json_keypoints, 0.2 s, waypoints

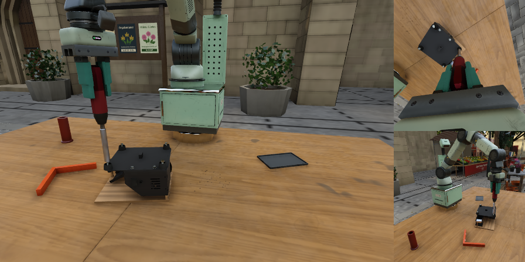R 526 -91 286, 1 0 -100, 94 -35 1, 30. Camera 934 229 353, -92 -21 -32, -22 97 0
{"arm": {"points": [524.8, -90.4, 406.0, 502.0, -81.9, 285.9, 549.0, -99.2, 286.2]}}

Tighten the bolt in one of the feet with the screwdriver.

{"arm": {"points": [524.1, -88.6, 407.0, 515.3, -85.3, 287.0, 534.2, -92.2, 287.1]}}
